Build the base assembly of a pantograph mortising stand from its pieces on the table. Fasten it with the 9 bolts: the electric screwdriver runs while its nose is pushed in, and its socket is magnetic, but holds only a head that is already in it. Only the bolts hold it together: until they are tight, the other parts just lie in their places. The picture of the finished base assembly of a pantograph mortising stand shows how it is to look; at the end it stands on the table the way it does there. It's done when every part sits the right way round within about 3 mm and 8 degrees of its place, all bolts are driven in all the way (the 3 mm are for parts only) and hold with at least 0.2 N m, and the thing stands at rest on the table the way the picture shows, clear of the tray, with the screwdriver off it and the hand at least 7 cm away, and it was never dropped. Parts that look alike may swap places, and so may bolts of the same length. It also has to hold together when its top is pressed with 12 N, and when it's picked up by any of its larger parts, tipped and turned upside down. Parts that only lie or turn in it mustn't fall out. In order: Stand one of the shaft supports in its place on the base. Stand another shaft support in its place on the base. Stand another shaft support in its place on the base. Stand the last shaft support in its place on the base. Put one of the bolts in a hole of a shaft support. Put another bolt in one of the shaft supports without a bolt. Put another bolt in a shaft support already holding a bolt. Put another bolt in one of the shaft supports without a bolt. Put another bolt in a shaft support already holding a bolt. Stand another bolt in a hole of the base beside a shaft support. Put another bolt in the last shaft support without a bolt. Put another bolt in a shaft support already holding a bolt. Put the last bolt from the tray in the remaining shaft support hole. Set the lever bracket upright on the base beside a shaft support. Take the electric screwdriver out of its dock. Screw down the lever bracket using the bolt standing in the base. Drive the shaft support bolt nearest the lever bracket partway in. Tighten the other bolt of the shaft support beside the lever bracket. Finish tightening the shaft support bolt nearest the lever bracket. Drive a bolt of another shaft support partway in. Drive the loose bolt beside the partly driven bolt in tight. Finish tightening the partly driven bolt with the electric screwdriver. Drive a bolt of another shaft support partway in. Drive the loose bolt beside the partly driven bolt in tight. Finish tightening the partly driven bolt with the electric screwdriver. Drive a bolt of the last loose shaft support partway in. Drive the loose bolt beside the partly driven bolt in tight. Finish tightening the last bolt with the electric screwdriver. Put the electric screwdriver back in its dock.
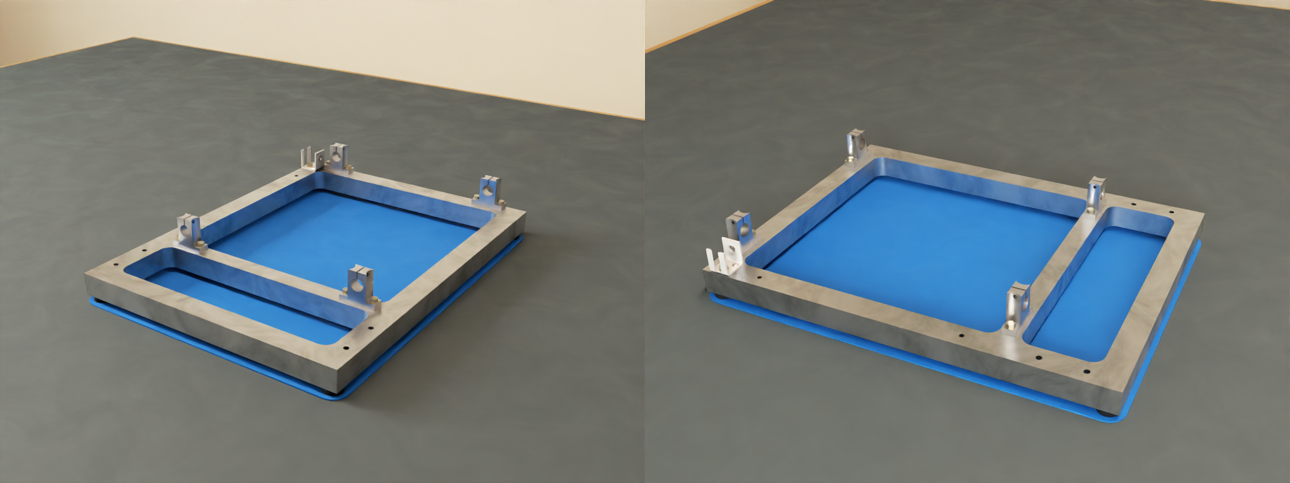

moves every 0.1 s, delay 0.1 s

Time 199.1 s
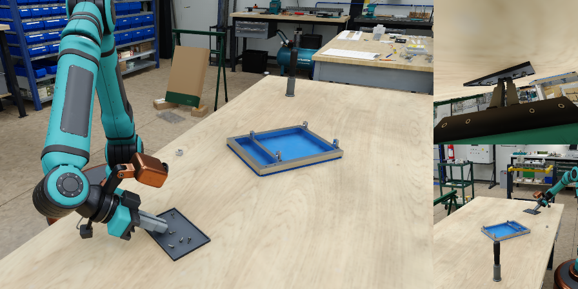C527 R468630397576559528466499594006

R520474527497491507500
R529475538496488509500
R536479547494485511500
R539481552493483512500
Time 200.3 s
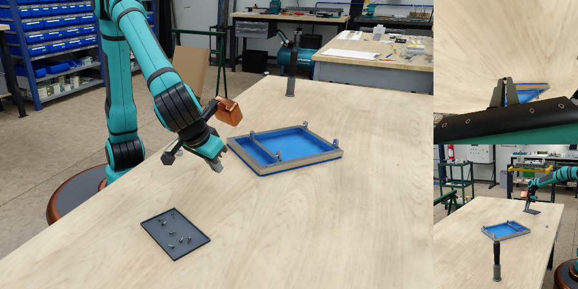C527 R502614440532587537425500566006

R539493555488483508500
R540493555488483507500
R540493555487483507500
R541494554487482506500
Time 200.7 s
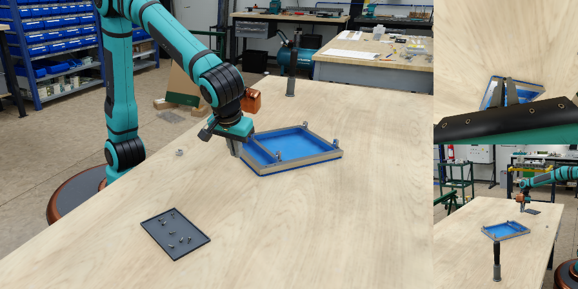C527 R515613457516594529413500550006

R541494555486482506500
R541494555486482505500
R541496555486482504500
R541497555486483503500
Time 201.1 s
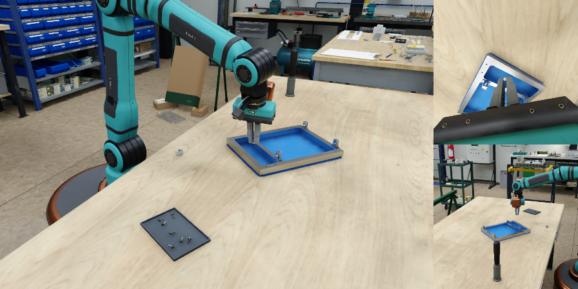C527 R529611474505599515405500531006

R541499554486483502500
R542499554486482502500
R542500553485482501500
R543501553485482501500
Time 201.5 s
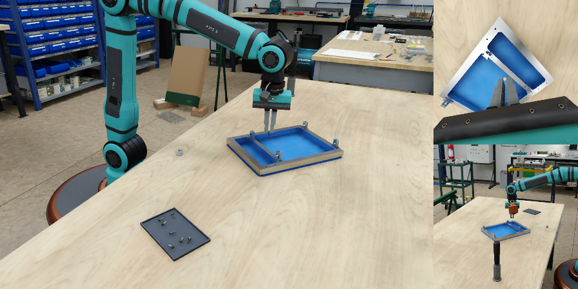C527 R543611492500600499401500512006

R542501553485482500500
R542500554485482499500
R541500554485482498500
R541500556485482497500
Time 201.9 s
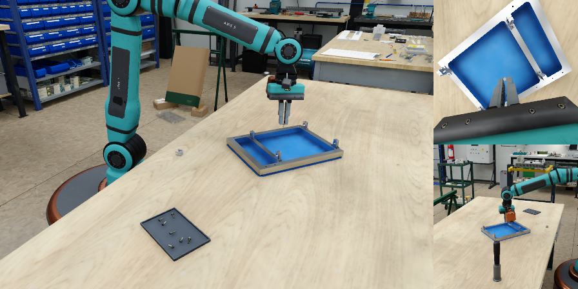C527 R557612509501598482400499492006

R542502556485482496500
R542505555486482496500
R539509550487483496500
R532514542489486496500
